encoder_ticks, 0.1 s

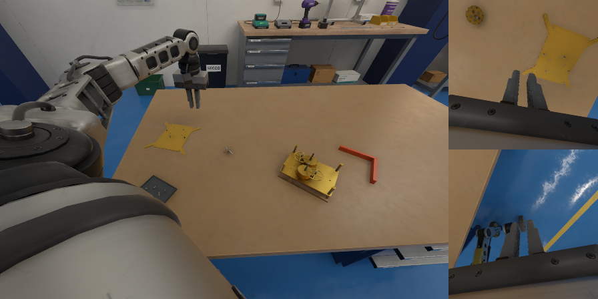R joints 90 63 -79 107 93 -101 43, 419 -299 237, 0 0 -100, 0 -100 0, 14. L joints 67 69 -58 68 79 -97 -151, 451 530 172, 0 0 -100, -55 84 0, 14. Torso joints 394. Base. Head 42 45. Camera 100 55 509, 52 48 -71, 67 -74 0
3069,2770,1154,3260,3110,901,2540,14,2813,2832,1391,2825,2944,944,335,14,394,0,0,2048,2531,2561

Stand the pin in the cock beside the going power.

3069,2770,1154,3260,3110,901,2540,14,2802,2835,1399,2827,2955,952,397,18,394,0,0,2048,2530,2561
